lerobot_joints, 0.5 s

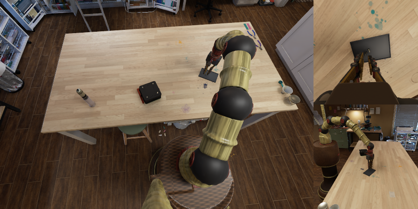R joints 23 54 22 56 1 47 17, 717 -287 53, -1 1 -100, -65 -76 0, 15. Torso joints 271. Base. Camera 42 182 980, 41 -4 -91, -9 -100 0
{"j1.pos": 22.9, "j2.pos": 54.0, "j3.pos": 22.3, "j4.pos": 56.5, "j5.pos": 0.6, "j6.pos": 47.1, "j7.pos": 17.2, "grip.pos": 11, "t1.pos": 270.7, "forward.pos": 0.0, "left.pos": 0.0, "turn_left.pos": 0.0}

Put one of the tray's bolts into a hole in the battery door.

{"j1.pos": 22.9, "j2.pos": 54.8, "j3.pos": 22.2, "j4.pos": 55.9, "j5.pos": 0.2, "j6.pos": 46.9, "j7.pos": 22.4, "grip.pos": 11, "t1.pos": 270.7, "forward.pos": 0.0, "left.pos": 0.0, "turn_left.pos": 0.0}
